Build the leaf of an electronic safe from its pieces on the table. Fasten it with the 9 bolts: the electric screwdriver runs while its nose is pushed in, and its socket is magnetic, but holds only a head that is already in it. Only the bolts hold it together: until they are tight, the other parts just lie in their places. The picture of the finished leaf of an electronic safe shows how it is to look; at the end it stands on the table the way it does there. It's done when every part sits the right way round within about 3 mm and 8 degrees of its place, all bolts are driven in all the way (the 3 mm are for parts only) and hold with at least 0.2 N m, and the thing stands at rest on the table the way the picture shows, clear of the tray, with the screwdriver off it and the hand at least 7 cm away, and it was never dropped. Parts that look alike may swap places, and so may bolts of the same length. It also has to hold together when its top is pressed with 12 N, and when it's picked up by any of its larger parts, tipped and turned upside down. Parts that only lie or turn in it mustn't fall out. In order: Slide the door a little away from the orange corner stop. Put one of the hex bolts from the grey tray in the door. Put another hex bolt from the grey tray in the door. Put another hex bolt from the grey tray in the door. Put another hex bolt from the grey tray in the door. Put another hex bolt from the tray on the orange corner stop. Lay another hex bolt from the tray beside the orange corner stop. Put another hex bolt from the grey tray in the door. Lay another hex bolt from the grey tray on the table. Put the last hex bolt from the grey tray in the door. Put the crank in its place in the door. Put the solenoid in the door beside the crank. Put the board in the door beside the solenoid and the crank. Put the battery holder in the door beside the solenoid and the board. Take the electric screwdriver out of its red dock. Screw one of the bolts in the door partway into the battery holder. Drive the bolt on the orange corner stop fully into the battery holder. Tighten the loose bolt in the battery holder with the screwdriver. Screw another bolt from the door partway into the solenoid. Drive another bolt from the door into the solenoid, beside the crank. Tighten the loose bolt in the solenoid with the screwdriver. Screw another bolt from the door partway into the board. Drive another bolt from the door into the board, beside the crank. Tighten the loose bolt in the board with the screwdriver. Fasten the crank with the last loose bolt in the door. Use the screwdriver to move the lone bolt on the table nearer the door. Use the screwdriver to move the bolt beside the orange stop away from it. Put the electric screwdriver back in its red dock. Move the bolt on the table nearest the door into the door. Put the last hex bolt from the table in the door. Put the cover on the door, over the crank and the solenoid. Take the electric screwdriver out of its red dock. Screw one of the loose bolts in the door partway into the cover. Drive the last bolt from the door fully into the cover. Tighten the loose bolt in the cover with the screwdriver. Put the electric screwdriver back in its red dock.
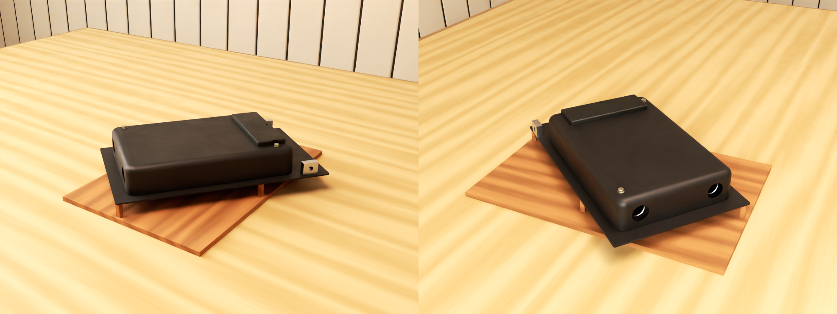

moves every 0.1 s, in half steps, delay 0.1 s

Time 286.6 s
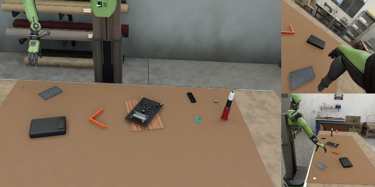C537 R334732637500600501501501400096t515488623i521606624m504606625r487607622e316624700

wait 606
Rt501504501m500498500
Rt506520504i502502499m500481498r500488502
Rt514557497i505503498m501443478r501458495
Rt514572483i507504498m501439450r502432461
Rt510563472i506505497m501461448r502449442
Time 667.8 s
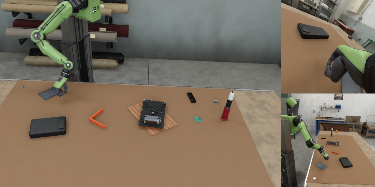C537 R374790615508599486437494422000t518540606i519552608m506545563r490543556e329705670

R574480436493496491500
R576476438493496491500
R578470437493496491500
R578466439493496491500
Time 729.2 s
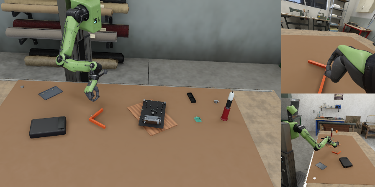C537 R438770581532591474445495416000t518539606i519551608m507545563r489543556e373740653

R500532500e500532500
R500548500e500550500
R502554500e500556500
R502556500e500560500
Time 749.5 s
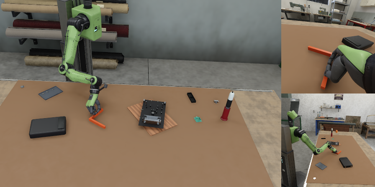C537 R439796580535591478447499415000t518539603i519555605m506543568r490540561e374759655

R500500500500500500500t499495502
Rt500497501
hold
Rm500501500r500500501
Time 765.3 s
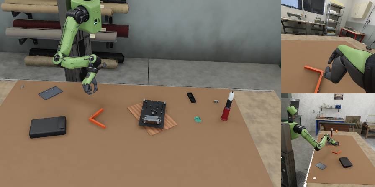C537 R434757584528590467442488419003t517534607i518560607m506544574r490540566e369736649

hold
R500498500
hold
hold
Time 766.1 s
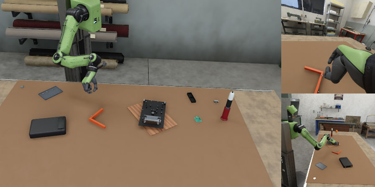C537 R434756584528590467443488419003t517534607i518560607m506544574r490540566e369735649

R546494514505486497500 B500500542
R559494520505484495500 B500500556
R560494522505482495500 B500500566
R552496522505484497500 B500500572
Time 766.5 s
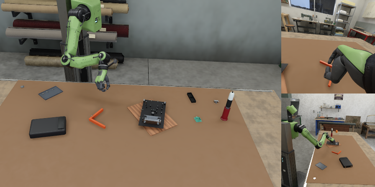C537 R466755595536591478462493408003t517534607i518560607m506544574r490540566e394739650

R539496521505488498500 B500500575
R525498517503492497500 B500500576
R513498511 B500500574
R500498500500500500500 B500500567
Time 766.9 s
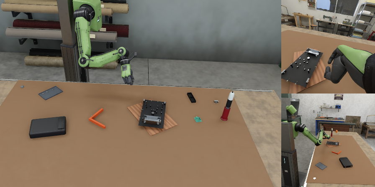C537 R501754617541591491487496401003t517534607i518560607m506544574r490540566e415740654

R488500490497504501500 B500500557
R475502477496508502500 B500500545
R464502468494514501500 B500500531
R459504459494516501500 B500500515
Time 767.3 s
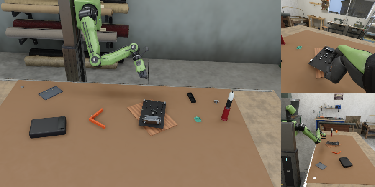C537 R521755635542591496502494400003t517534607i518560607m506544574r490540566e430740658

R455504454492518501500
R459506459493516502500
R470504471494512500500
R485502484
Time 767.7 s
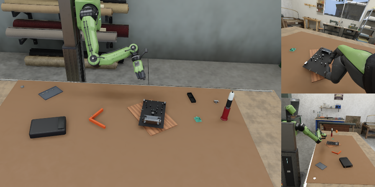C537 R515756629540591487492489401003t517534607i518560607m506544574r490540566e426735653

hold
R498500499
hold
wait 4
B497500500
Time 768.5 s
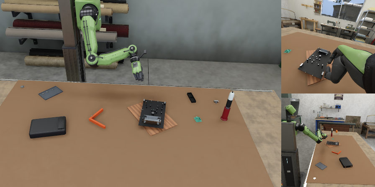C537 R514756627540591485491488401003t517534607i518560607m506544574r490540566e425735652

B490500500
B480500500
B469500499
R493498499 B459500499
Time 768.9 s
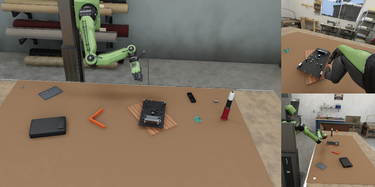C537 R510756627540591485491488401003t517534607i518560607m506544574r490540566e421735652

B450500498
R496498499500500500500 B443500498
B437500498
B433500498
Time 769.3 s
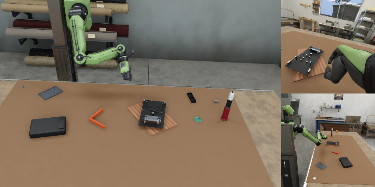C537 R490756626540591485490488401003t517534607i518560607m506544574r490540566e401735652

B430500498
B428500498
B428500498
B430500498
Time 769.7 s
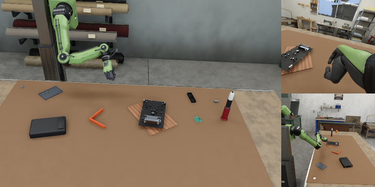C537 R460756626540591485490488401003t517534607i518560607m506544574r490540566e372735652

B434500498
B439500499
B445500499
B453500499
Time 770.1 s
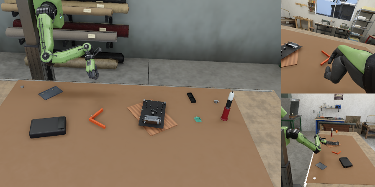C537 R429756626540591485489488401003t517534607i518560607m506544574r490540566e338735652

B462500499
B471500499
R504502501 B482500500
R506502502 B492500500
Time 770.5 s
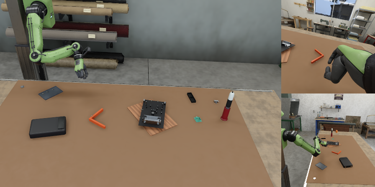C537 R415756625540590484489488401003t517534607i518560607m506544574r490540566e327735652

hold
hold
hold
R497498500
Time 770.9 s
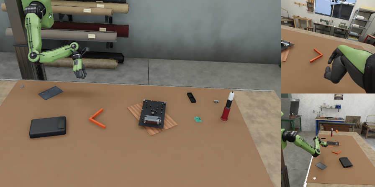C537 R414756626539591485489488401003t517534607i518560607m506544574r490540566e325735652

hold
hold
hold
hold
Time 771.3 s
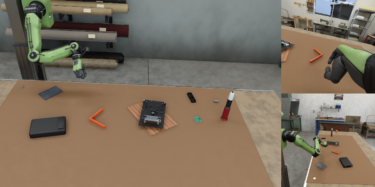C537 R413756626539591485489488401003t517534607i518560607m506544574r490540566e325735652

hold
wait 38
R487510503499500502500
R469528506498498506500
R448544509497498510500
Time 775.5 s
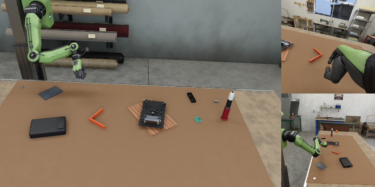C537 R412757626539591484489488401003t517534607i518560607m506544574r490540566e324735652

R432552513497496513500
R422558518497496513500
R417558525498496514500
R415556523500496516500
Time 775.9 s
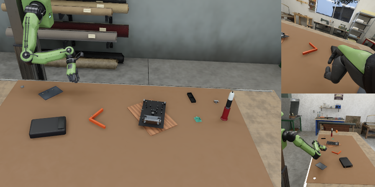C537 R397769629531593483493484401003t517534607i518560607m506544574r490540566e312734650

R413556524500494516500
R411554525500494516500
R410548527503494515500
R408544530504494517500
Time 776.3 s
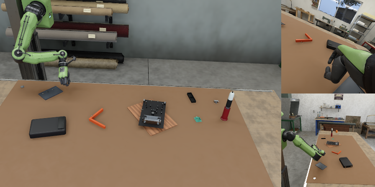C537 R379780634522596484499484401003t517534607i518560607m506544574r490540566e299730647

R408538530504494517500
R408532530504494517500
R409526531504496517500
R417520527506496515500
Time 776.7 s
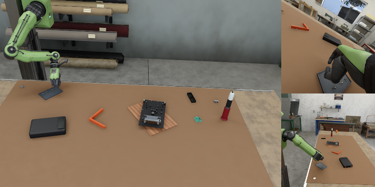C537 R359787639512598487505486401003t517534607i518560607m506544574r490540566e288722645

R430514525505498512500
R445510522504498511500
R458510519504498508500
R473508511503498505500
